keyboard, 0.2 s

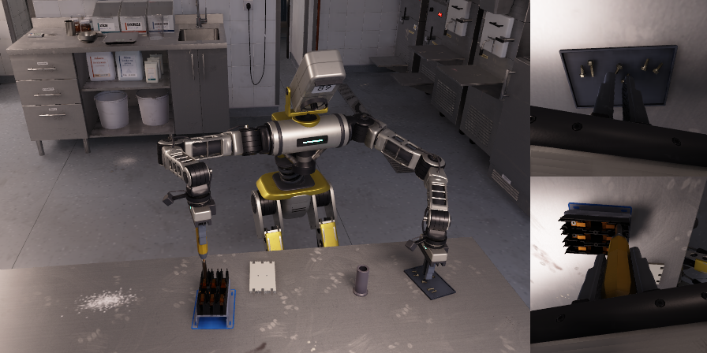R -187 869 1186, 0 100 0, -30 0 95, 29. L 524 1064 1251, 0 100 0, -9 0 100, 11. Base. Camera 1864, 0 49 87, 100 0 0

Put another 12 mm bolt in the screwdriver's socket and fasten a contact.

R> f2 x29
